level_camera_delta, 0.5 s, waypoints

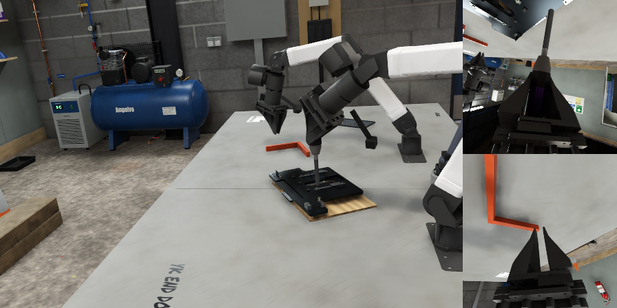R 118 447 1533, -22 97 10, -74 -10 -66, 13. L 171 340 1062, -59 62 51, -66 -1 -75, 30. Camera 540, -3 32 95, 100 10 0

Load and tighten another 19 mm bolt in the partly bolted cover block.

R587506679501543496501 L500500500500500500490
